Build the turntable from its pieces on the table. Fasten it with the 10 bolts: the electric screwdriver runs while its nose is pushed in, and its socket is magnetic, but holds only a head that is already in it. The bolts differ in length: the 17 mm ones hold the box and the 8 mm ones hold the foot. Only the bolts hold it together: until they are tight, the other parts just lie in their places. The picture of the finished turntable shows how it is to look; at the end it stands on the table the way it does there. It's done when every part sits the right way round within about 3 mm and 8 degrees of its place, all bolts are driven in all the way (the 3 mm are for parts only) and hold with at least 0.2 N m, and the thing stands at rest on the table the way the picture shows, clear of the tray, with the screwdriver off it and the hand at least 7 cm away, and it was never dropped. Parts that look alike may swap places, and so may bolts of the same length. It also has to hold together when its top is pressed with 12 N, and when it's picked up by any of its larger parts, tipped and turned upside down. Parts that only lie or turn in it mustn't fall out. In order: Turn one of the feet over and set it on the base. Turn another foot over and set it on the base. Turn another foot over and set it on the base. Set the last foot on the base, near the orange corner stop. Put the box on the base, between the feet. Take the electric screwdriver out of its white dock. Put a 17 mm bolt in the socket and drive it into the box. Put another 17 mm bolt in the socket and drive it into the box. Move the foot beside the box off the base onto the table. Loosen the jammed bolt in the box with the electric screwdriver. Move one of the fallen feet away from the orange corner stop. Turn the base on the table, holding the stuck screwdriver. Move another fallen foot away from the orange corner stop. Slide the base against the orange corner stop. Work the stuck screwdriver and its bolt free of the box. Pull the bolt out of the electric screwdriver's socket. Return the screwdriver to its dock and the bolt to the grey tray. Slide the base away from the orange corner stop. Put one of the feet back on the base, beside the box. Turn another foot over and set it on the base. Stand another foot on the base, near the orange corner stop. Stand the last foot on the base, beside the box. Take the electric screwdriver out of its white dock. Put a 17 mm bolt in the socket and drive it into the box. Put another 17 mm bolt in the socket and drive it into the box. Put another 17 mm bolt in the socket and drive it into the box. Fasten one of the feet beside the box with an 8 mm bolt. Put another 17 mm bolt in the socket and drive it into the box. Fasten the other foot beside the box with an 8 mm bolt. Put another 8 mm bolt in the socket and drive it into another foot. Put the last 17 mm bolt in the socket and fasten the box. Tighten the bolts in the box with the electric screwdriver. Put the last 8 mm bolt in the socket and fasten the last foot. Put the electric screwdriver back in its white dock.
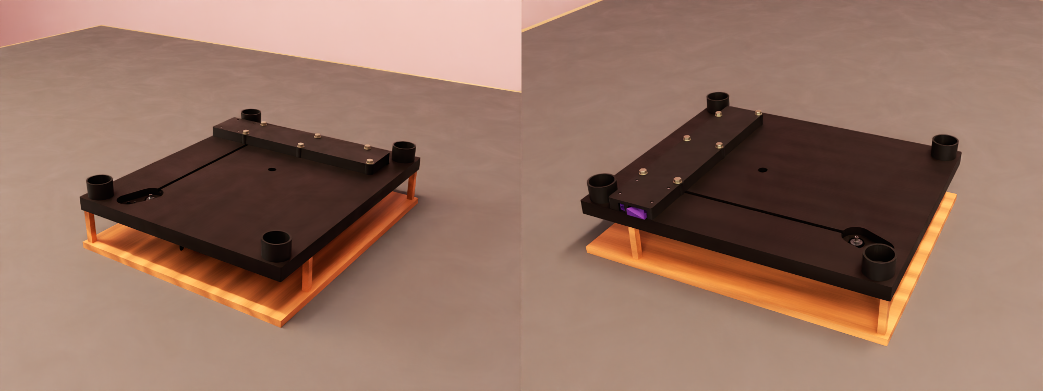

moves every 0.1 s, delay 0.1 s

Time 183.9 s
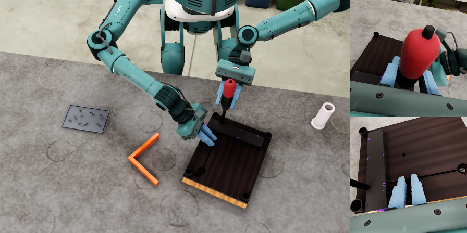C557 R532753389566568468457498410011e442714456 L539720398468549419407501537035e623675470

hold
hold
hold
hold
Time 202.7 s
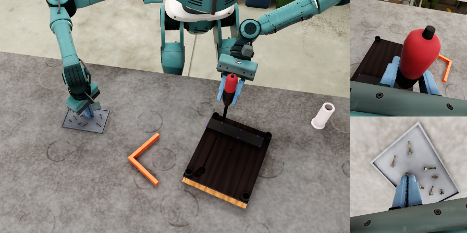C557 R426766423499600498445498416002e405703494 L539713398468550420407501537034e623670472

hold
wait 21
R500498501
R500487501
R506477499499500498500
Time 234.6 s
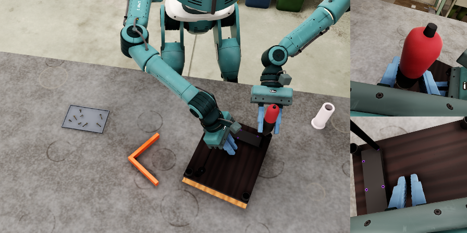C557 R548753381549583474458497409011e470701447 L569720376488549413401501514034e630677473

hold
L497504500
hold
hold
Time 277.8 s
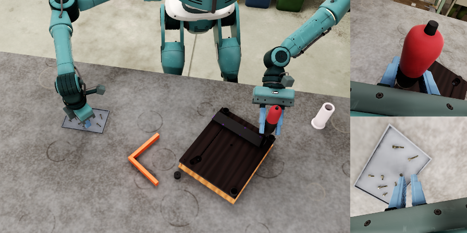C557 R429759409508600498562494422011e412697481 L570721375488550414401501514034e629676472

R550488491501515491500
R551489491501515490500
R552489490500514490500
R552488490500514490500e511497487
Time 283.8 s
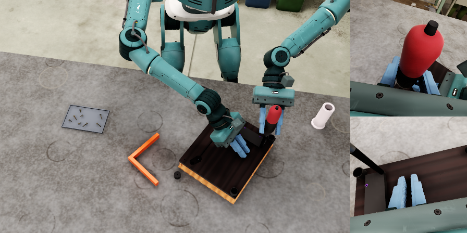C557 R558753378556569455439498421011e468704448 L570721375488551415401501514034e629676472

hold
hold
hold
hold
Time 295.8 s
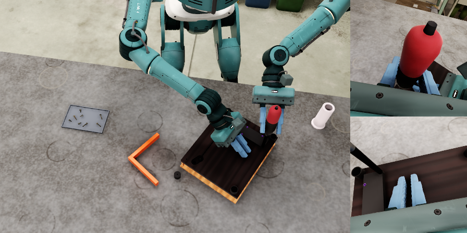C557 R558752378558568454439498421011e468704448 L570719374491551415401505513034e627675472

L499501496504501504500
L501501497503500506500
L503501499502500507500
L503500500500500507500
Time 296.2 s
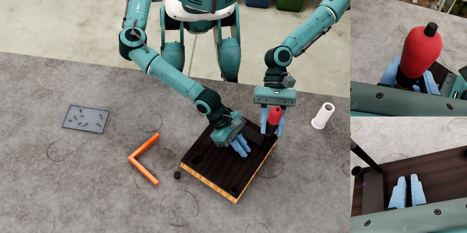C557 R558752378558567454439498421011e468704448 L571719374488554416401501515035e629675473

L503499502498499506500
L500497503497500505500
L498494505496500503500
L495494506495500501500e503500502
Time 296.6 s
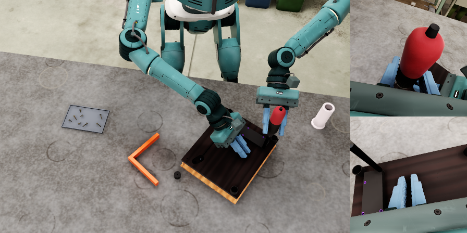C557 R558753378557568454439498421011e468704448 L572720375487551415401498514035e632677473

L493494506495500500500
L492494504496501498500
L491496502499501497500
L492497500501501498500
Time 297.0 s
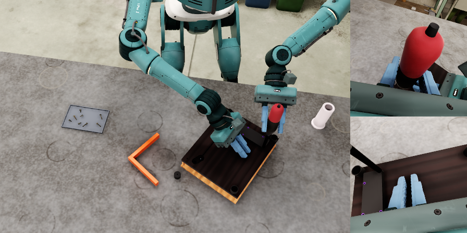C557 R558752378557568454439498421011e468704448 L571719376489547413401502513035e630677473

L494498497503501499500
L496498497503501501500
L497497499501501503500
L498498499
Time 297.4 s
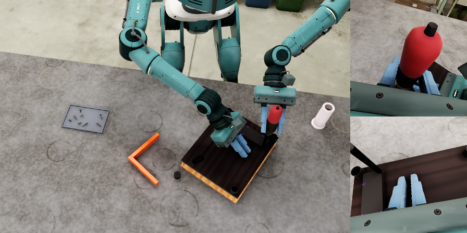C557 R558752378557568454439498421011e468704448 L571719375489550414401502514034e629676473

hold
hold
hold
hold
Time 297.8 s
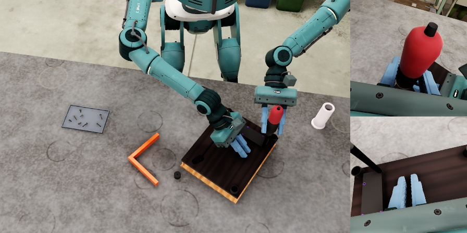C557 R558752378557568454439498421011e468704448 L571719375489550414401501514034e630676473

hold
hold
hold
hold
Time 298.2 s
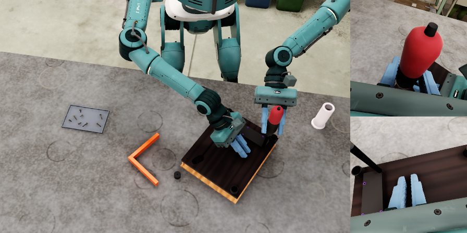C557 R558752378557568454439498421011e468704448 L571719375489550414401501514035e630676473

hold
hold
hold
hold
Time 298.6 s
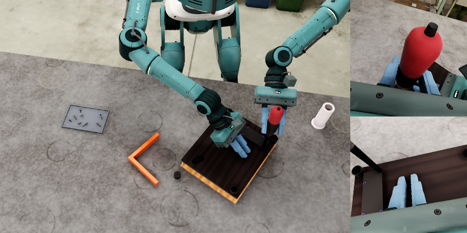C557 R558752378557568454439498421011e468704448 L571720375489550414401501514035e630676473

hold
hold
hold
hold
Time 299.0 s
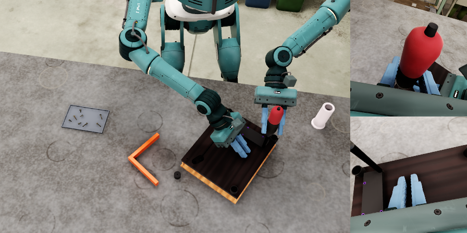C557 R558752378557568454439498421011e468704448 L571720375489550414401501514035e630676473

hold
hold
hold
hold
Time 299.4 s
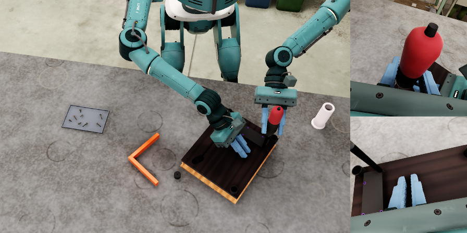C557 R558752378557568454439498421011e468704448 L571720375489551414401501514035e630676473

hold
hold
hold
hold
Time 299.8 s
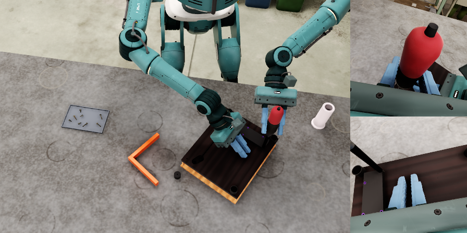C557 R558752378557568454439498421011e468704448 L571720375489551414401501514035e630676473

hold
hold
L496496501
hold
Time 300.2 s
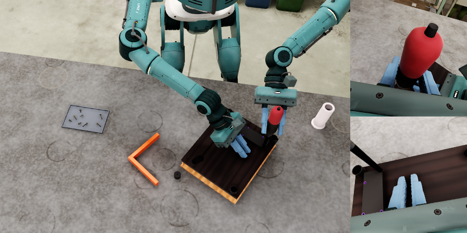C557 R558752378557568454439498421011e468704448 L571720374489551415401501514035e630676473

hold
hold
hold
hold
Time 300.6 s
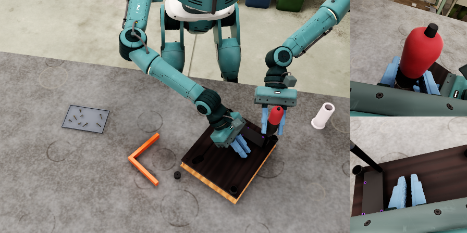C557 R558752378557568454439498421011e468704448 L571720375489551415401501514035e630676473

hold
hold
hold
hold
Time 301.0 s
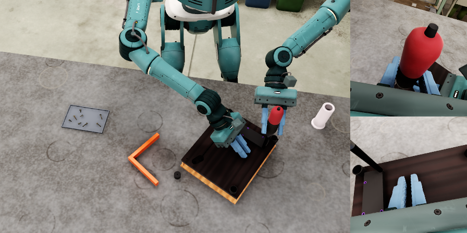C557 R558753378557568454439498421011e468704448 L571720374489551414401501514035e630676473

hold
hold
hold
hold
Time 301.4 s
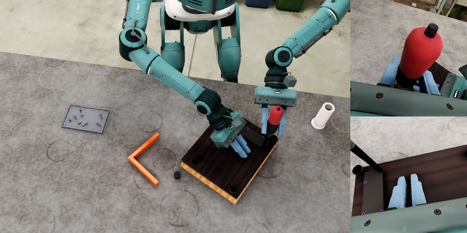C557 R558753378557568454439498421011e468704448 L571720374489551415401501514035e630676473

hold
hold
hold
hold
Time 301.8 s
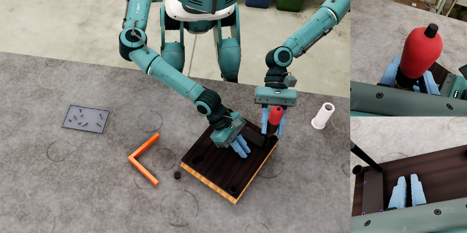C557 R558753378557568454439498421011e468704448 L571720375489551415401501514035e630676473

hold
hold
hold
hold
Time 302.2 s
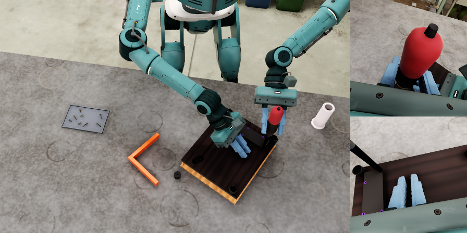C557 R558753378557568454439498421011e468704448 L571720375489551415401501514035e630676473

hold
hold
hold
hold
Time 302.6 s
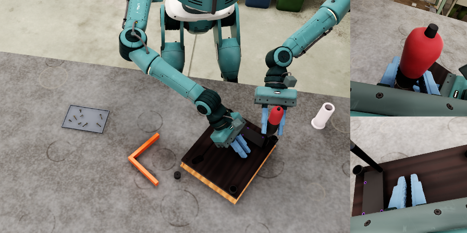C557 R558753378557568454439498421011e468704448 L571720374489551415401501514035e630676473

hold
hold
hold
hold
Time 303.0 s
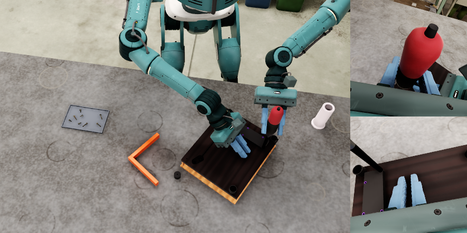C557 R558753378557568454439498421011e468704448 L571720374489551415401501514035e630676473

hold
hold
hold
hold
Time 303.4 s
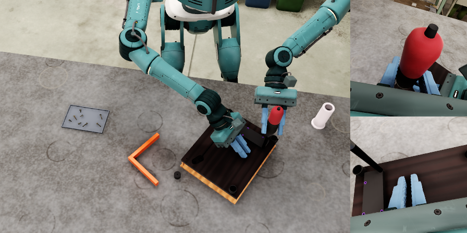C557 R558753378557568454439498421011e468704448 L571720375489551415401501514034e630676473

hold
hold
hold
hold
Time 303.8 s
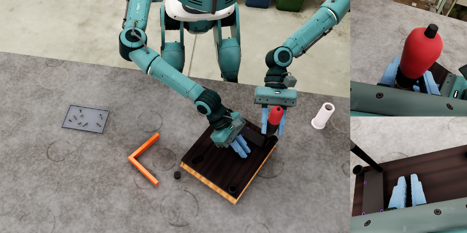C557 R558753378557568454439498421011e468704448 L571720374489551415401501514034e630676473

L497497501
L497499501
L497499501
L497500501
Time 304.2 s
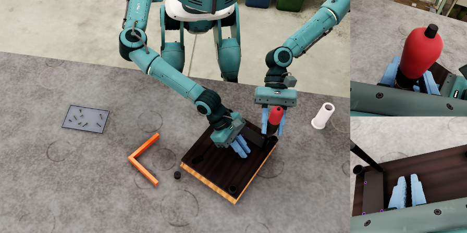C557 R558753378557568454439498421011e468704448 L571720375488550414401501514034e630677473

L497501501
hold
L497502501
hold
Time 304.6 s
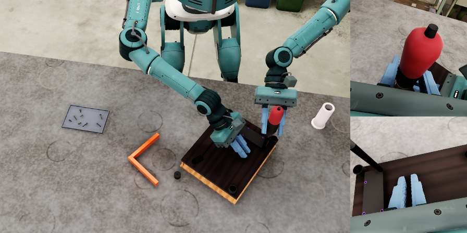C557 R558753378557568454439498421011e468704448 L571720375488550414401501514034e630677473

hold
hold
hold
hold
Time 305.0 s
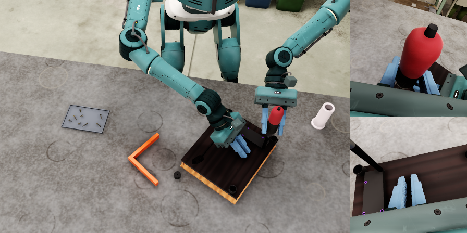C557 R558753378557568454439498421011e468704448 L571720375488550414401501514034e630677473

hold
hold
hold
hold
